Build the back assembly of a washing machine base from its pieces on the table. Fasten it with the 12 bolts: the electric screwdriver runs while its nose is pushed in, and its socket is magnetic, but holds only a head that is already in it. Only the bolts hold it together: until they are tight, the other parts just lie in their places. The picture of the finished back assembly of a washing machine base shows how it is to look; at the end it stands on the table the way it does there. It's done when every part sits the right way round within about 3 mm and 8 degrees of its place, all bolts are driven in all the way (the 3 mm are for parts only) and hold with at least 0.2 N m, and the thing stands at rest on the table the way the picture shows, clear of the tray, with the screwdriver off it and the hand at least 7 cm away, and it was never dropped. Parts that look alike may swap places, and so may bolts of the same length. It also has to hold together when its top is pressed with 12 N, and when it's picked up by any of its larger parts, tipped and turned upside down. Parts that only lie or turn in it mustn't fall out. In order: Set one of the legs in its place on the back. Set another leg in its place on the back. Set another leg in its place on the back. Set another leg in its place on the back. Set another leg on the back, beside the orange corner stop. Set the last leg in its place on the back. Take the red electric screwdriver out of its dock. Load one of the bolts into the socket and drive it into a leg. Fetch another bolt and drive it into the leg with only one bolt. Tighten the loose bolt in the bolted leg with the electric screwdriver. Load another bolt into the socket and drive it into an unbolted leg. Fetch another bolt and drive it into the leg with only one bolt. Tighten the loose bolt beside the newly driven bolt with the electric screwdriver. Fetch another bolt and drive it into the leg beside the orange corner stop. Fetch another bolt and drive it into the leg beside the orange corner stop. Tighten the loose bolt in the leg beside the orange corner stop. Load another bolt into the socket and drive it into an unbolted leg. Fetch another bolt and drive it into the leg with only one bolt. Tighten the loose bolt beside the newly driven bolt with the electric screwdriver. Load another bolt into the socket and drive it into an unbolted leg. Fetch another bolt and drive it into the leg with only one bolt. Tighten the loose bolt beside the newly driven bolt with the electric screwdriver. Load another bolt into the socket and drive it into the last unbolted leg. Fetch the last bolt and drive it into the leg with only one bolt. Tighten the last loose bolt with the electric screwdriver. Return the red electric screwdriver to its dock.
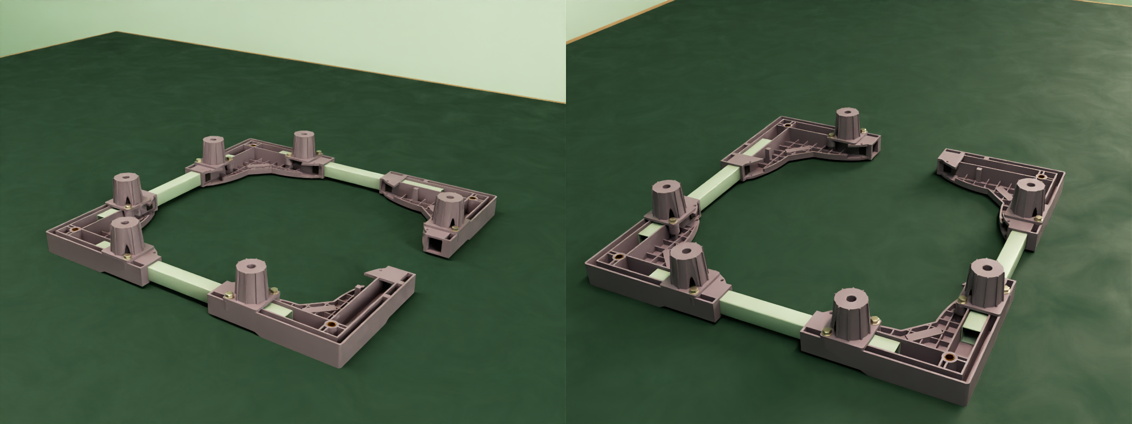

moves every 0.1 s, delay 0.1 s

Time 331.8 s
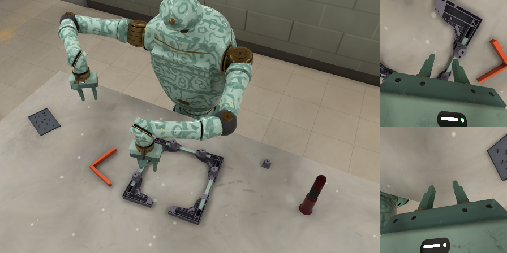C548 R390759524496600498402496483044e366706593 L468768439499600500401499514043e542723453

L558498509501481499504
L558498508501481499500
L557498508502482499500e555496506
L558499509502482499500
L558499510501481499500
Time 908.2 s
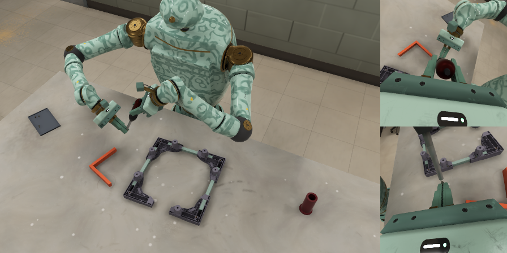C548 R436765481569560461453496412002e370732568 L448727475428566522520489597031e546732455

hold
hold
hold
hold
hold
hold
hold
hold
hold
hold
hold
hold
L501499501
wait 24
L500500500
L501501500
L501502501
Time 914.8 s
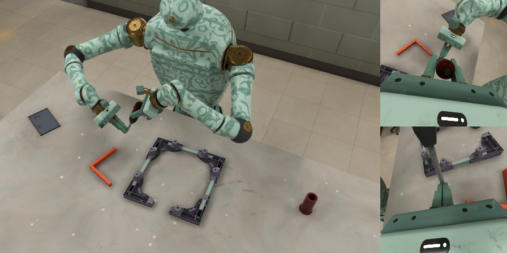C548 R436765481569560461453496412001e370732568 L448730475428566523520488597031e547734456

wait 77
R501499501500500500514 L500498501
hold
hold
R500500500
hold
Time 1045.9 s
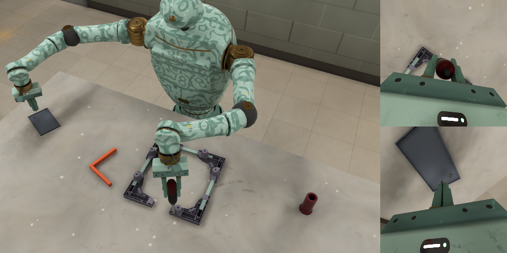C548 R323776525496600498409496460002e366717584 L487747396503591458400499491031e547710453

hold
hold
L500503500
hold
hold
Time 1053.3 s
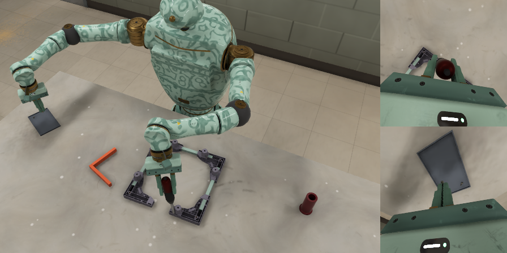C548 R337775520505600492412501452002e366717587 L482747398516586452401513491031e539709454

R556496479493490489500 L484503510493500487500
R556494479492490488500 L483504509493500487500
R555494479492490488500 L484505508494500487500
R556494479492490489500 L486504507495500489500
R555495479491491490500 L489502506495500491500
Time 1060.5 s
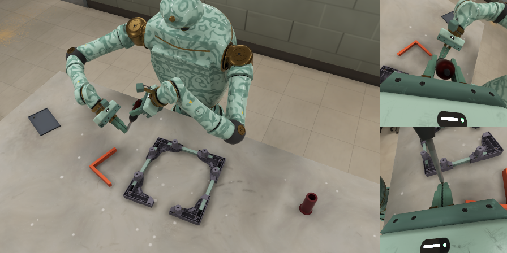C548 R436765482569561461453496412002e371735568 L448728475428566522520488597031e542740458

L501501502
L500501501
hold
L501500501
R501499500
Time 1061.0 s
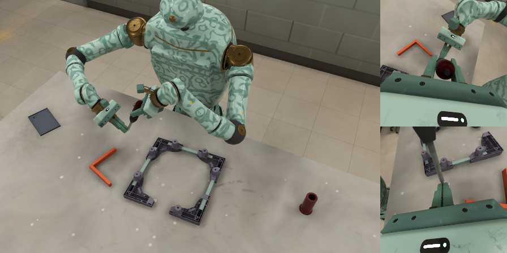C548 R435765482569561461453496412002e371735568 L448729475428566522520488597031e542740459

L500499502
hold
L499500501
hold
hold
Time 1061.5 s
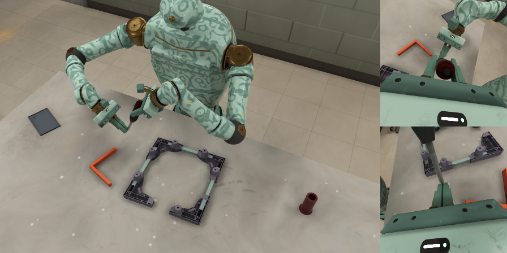C548 R435765482569561461453496412002e371735568 L448729475428566522520488597031e542740459

L500501500
L499502501
L499503502
L498504502
L498505502
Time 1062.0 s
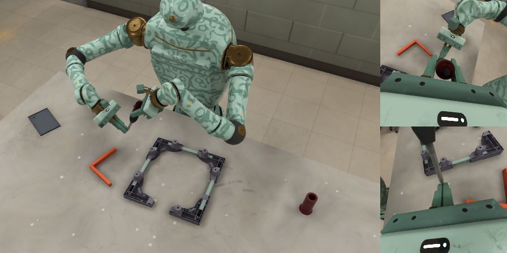C548 R435765482568562461453496412002e371735568 L448730475428566522520488597031e542741459

hold
hold
L500499501
L501498501
L501497501
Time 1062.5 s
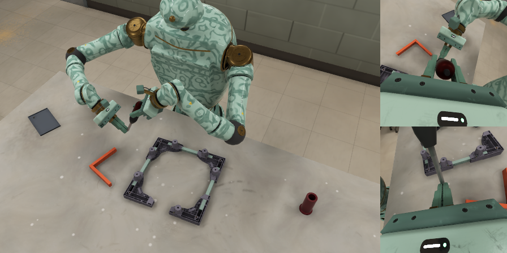C548 R435765482568562461453496412002e371735568 L448730475428566522520489597031e542741459

hold
L500498501
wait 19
L501498501
L501497500
L501497500501501500500
hold
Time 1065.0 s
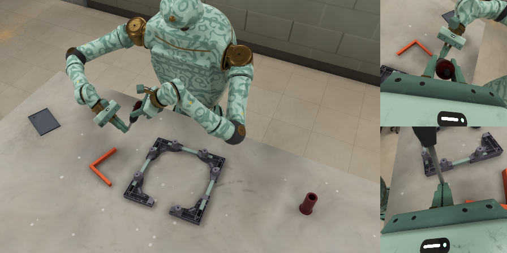C548 R436764482569561461453496412002e371735568 L448730475428566522520489597031e542740459

hold
hold
hold
hold
R500500501500500500500
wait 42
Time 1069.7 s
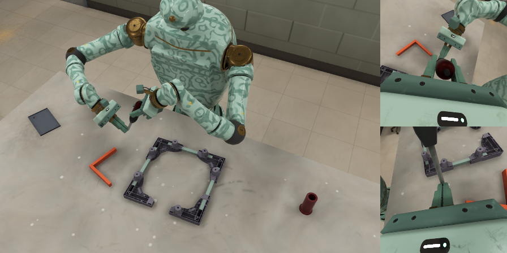C548 R436764482569561461454496412002e371735568 L448730475429566523520488597031e542740459

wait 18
L501499501
hold
L500500502
R500501500500500500514
R500500500500500500513 L500500501
hold
hold
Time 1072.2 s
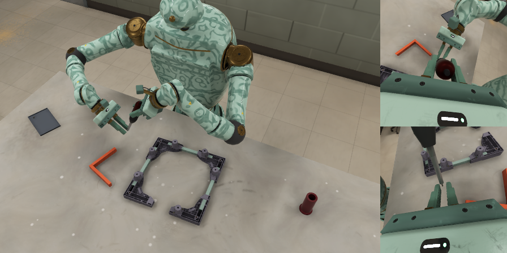C548 R435765482569561461454496412015e371735568 L448730475429566523520488597031e542741459

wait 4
L501498501
R498498502 L502497501
R493497504 L503496499499499500500
R485497507502502501500 L508495495498499499500
R476498509505503502500 L515494490497499497500
R465499513509506504500 L525495483495499495500
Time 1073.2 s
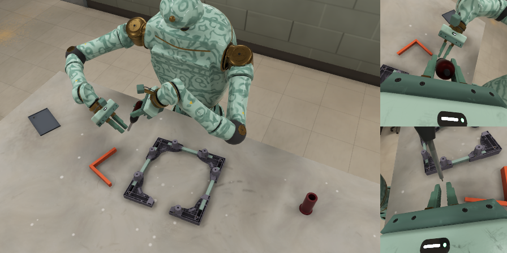C548 R431764484568562461452498412015e369733572 L450729474429567521519489598031e544738458

R457501516512508505500 L534498478494498493500e526485493
R450504518514510506500 L544501472493497491500
R445505518515511506500 L550503469493496489500
R444504519516512507500 L552504471493495489500e542483500
R443504520516513508500 L554504474495495490500
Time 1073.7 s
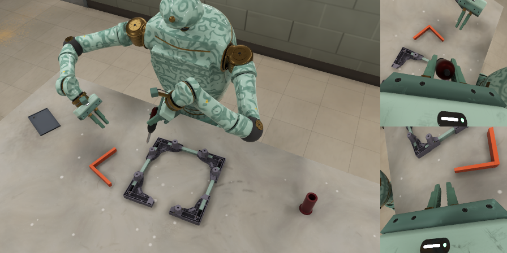C548 R406766492556576467438512423015e367725580 L471729460440579510513498599031e563729455

R444505520515514508500 L555504478496494491500
R443506520514514508497 L557505481497494491500
R444506519513514508507 L557505485499493492500e546491515
R443506519513515509500 L558505487500493493500
R444506518513515510500 L554506491501493495500
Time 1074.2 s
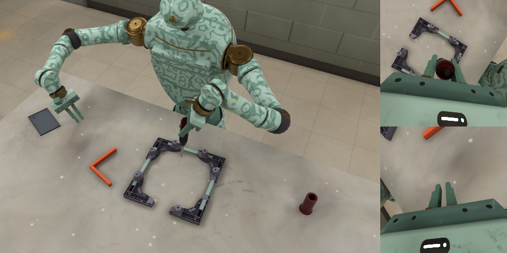C548 R377768502538590476419519445012e366720585 L500732450452588499502502600031e587724462

R444507519512515510500 L549509494502493496500
R444507519511515510500 L539512496502494497500
R443506520511516511503 L530515497501496497500
R443506519510517511500 L518516497501498498500
R443505519509517511495 L510515496
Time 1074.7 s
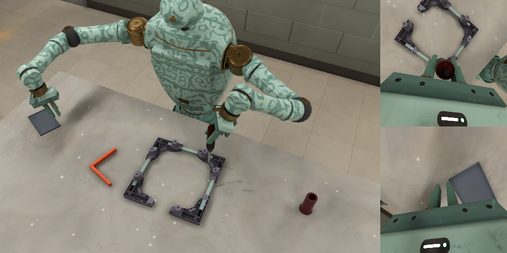C548 R347772511517598488404513473015e366717583 L520738447457590497492500600031e604723473

R445505519508516511500 L504510497
R450506518507514511500 L503506498
R460510514506512509500
R470514509504509507500
R481517505503505505500
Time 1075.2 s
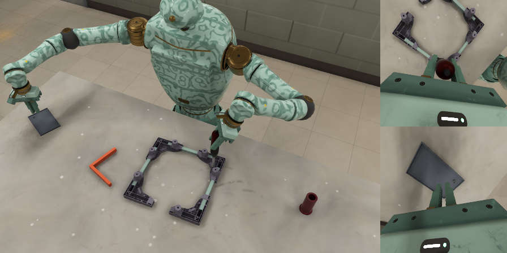C548 R323776520499600498400499499010e366718576 L522743446458591497492499600031e605723474

R490517503
R497513501
R499508500
hold
hold
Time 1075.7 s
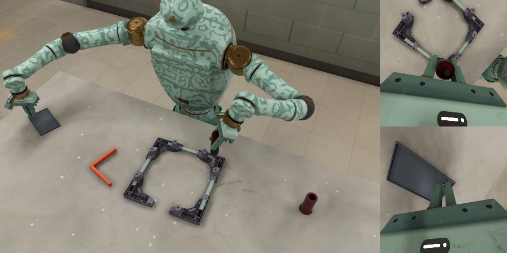C548 R319783520496600500400496502010e366720574 L522743446458591497492499600031e605723474

hold
hold
hold
hold
hold
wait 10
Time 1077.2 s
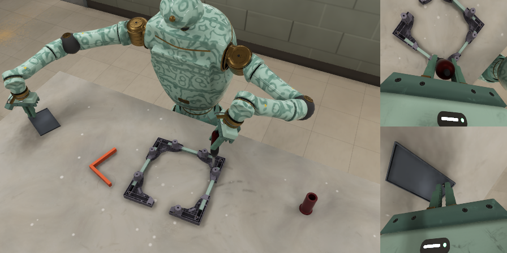C548 R319783520496600500400496502010e366720574 L522743446458591497492499600031e605723474

hold
hold
hold
hold
hold
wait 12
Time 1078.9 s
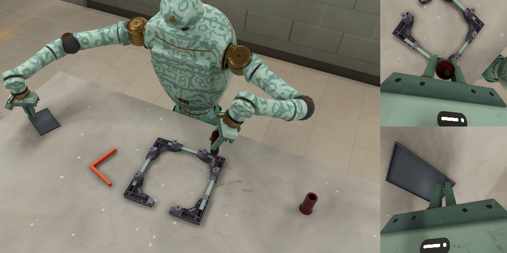C548 R319783520496600500400496502010e366720574 L522743446458591497492499600031e605723474

hold
hold
hold
hold
hold
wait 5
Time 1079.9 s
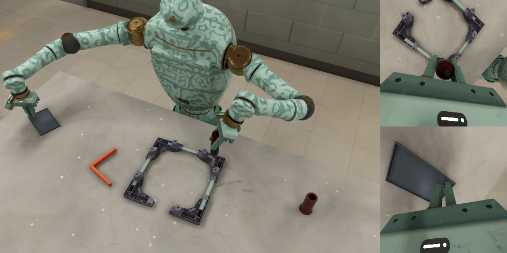C548 R319783520496600500400496502010e366720574 L522743446458591497492499600031e605723474

hold
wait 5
L501499500
L501500498
L501500497
L501501498
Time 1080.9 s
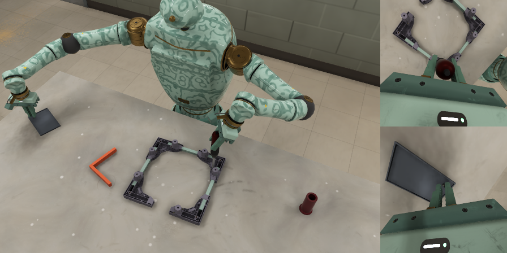C548 R319783520496600500400496502010e366720574 L522743445458591497492499600031e605724474

L501501499
L501501500
L501501500
hold
L501500501
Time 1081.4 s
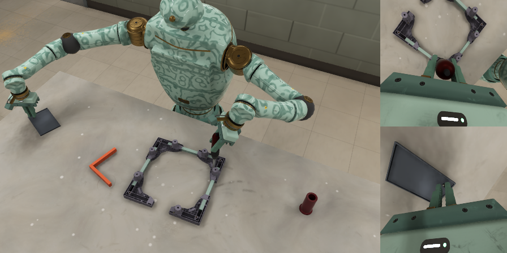C548 R319783520496600500400496502010e366720574 L523745444458591497492499600031e605724475

L501500501
L501501500
L501501500
L501501500
hold
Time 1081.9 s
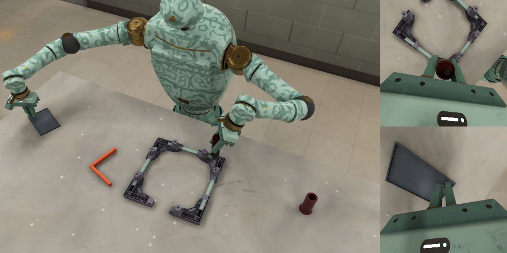C548 R319783520496600500400496502010e366720574 L523746444458591497492499600031e606724475

hold
hold
hold
hold
hold
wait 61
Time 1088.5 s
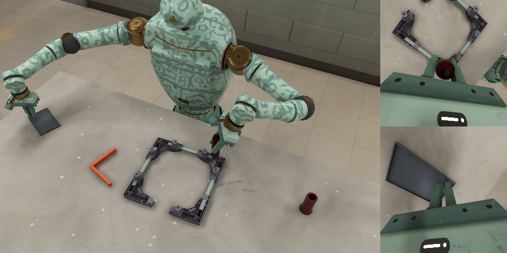C548 R319783520496600500400496502010e366720574 L523746444458590497492499600031e606724475

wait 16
R500500501
R500501501500499500500 L500500500
R500503501500498500500 L500502500
R501505500500496500500 L501502501
R501506500500496500500 L501503501
R500505501
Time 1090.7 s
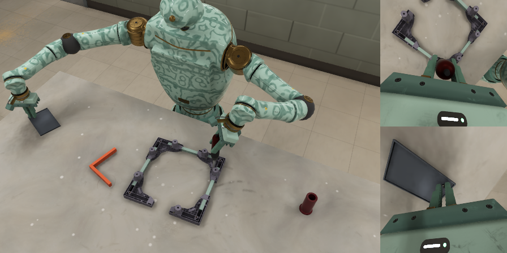C548 R319784521496600500400496498010e367721574 L523746444457590497492499600031e606724475

R500503501
hold
hold
R500499500500499501497
hold
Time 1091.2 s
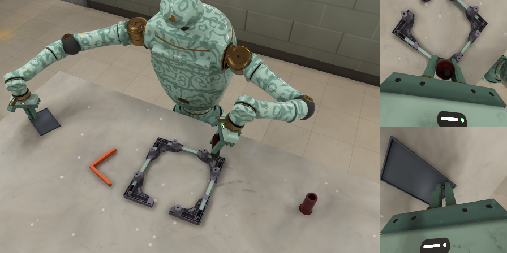C548 R319786521496600500400496497010e367721574 L523746444457590497492499600031e606725475

R500499500500500500500
hold
R501499500500500500497
hold
L500503500
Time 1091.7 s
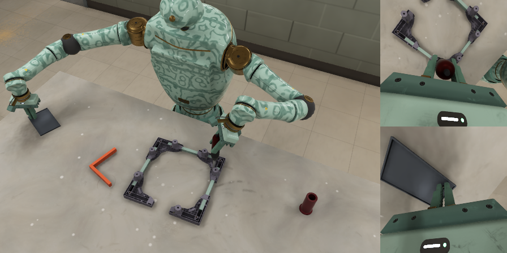C548 R319786521495600500400495496006e367721574 L523746444457590497492499600031e606725475

R500499500
R500497500 L500502500
R502495498 L500500500
R503494497 L500498500
R504496495
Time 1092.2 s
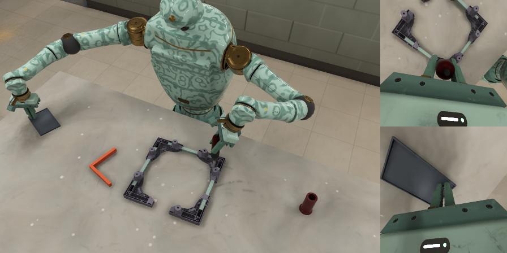C548 R319784520495600500400495496006e367721574 L523746444458590498492499600031e606725475

R505499495
R504502496 L501499501
R502504498499500500507
R501503499
R500502501
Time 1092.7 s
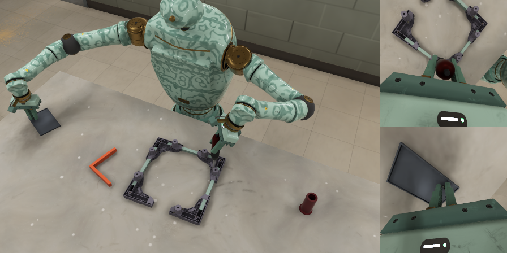C548 R321785518495600499400495496013e367721574 L523746444457590497492499600031e606724475

hold
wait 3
R500499500
R500498501
R500495503
R500493506500500500496
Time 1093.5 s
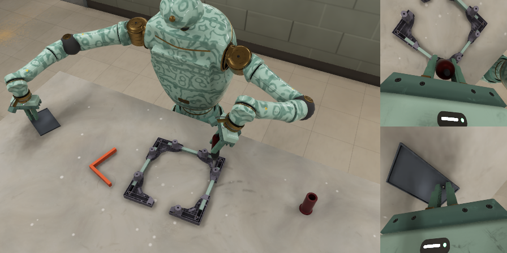C548 R321785519495600499400495496013e367721574 L523746444458590498492499600031e606724475

R500494507
R500496508
hold
hold
R500499501
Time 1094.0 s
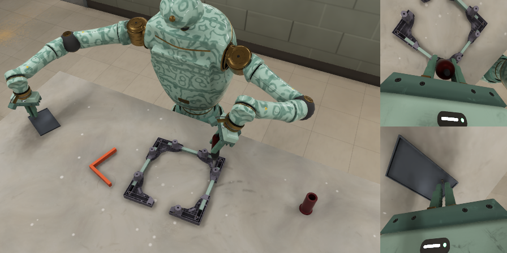C548 R321783521495600499400495496008e366720577 L523746444457590497492499600031e606724475

R500499501
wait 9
L500500500
L501501500
L501502500
L501504501
hold
L501503500
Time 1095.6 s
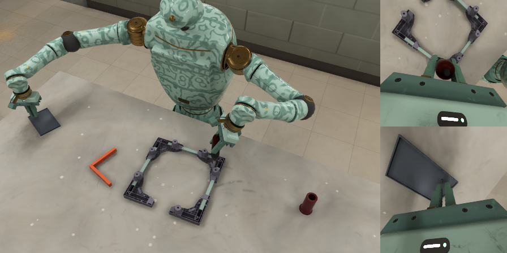C548 R321783521495600499400495496008e366720577 L523746444457590497492499600031e606725476

L501503500500500499500
hold
hold
L500503500e499505500
L500502500
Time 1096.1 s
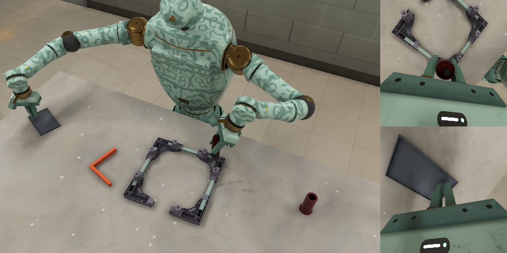C548 R321783521495600499400495496008e366720577 L523747444457590497492499600031e606725476

L500499500
L501497500
hold
hold
hold
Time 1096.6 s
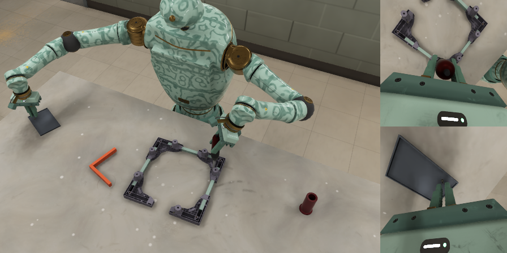C548 R321783521495600499400495496008e366720577 L523746444457590497492499600031e605725475

hold
hold
hold
hold
hold
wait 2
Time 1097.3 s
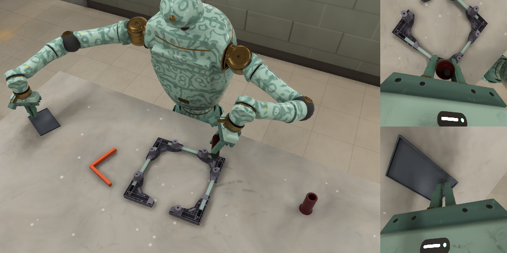C548 R321783521495600499400495496008e366720577 L523746444457590497492499600031e605725475

hold
hold
hold
hold
hold
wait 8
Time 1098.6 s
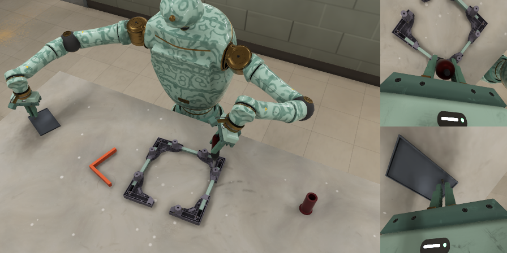C548 R321783521495600499400495496008e366720577 L523746444457590497492499600031e605725475

hold
hold
hold
hold
hold
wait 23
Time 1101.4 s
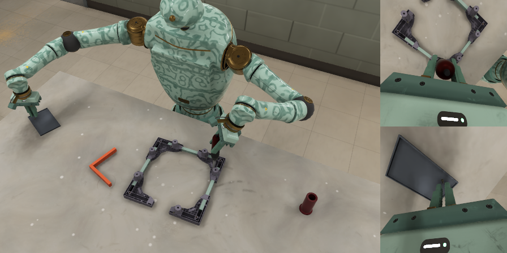C548 R321783521495600499400495496008e366720577 L523746444457590497492499600031e605725475

hold
hold
hold
hold
hold
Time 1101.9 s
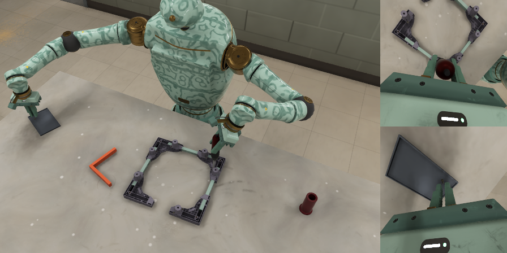C548 R321783521495600499400495496008e366720577 L523746444457590497492499600031e605725475

hold
hold
hold
hold
hold
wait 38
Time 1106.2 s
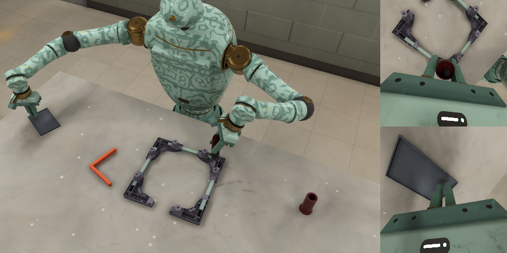C548 R321783521495600499400495496008e366720577 L523746444458590497492499600031e605725475

hold
hold
hold
hold
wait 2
L500499501
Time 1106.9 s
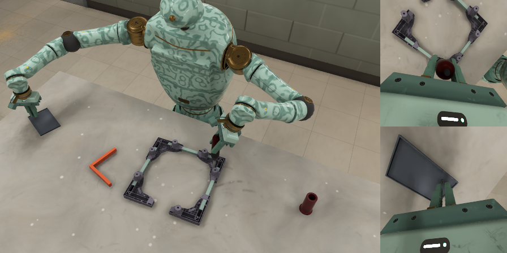C548 R321783521495600499400495496008e366720577 L523746444457590497492499600031e605725475

R500501501 L498499501499500498500
R500502501 L494499501498500496500
R501504500 L489499502497500492500
R501506500 L485500504496500489500
R501507500 L483501505495500487500
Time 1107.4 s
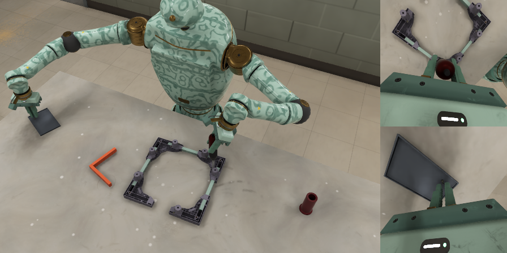C548 R321785521495600499400495496008e366721577 L519746445468595494492503600031e598725469

R500505500 L483502506495500487500
R500502500 L483503506495500487500
R500501501500500500492 L483504506495501487500
L484504507496501487500
L485505507496501488500
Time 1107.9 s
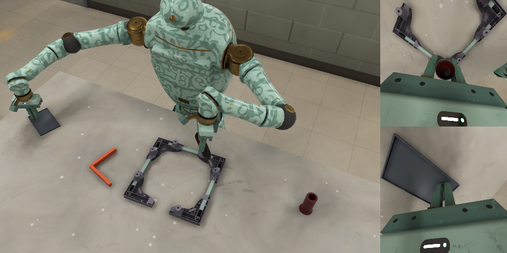C548 R321786521495600499400495496002e366721577 L510749448494599487494513599031e581720459

L489502506496500490500
L493497504497500493500
L495488503499500496500
L497481502
R500499501 L498480501e498480499
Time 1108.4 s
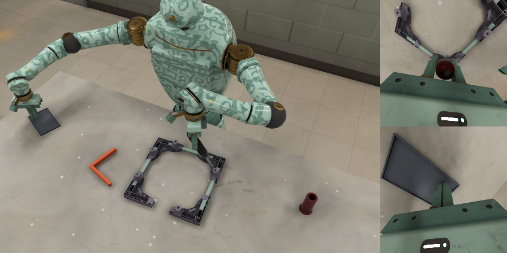C548 R321786521495600499400495496002e366721577 L506746449505598483496517598031e573712455

R500498501 L499484501
R500494500 L500491501
R500489500 L501495501
R501483500
R501479501
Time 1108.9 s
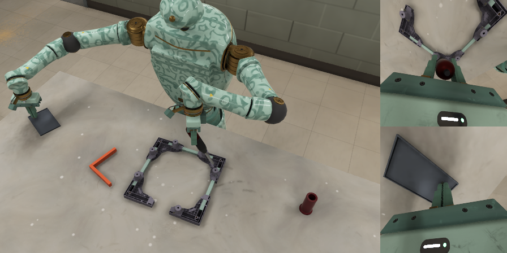C548 R321782521495600499400495496002e366720577 L506742449505598483496517598031e573708455

R500480501
R500486501
R501492501
hold
hold
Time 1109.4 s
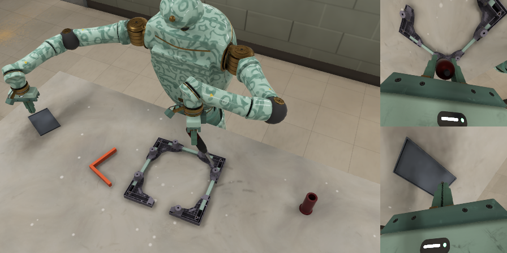C548 R321776521495600499400495496002e366717578 L506742449505598483496517598031e573708455

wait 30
R503499499 L498498501500500501500
R508498498499498498500 L495497502500501502500
R517497495498495496500 L491496504501501504500
R528495491497492494500 L486494507503502506500
R540495487495490493500 L482492509504503508500
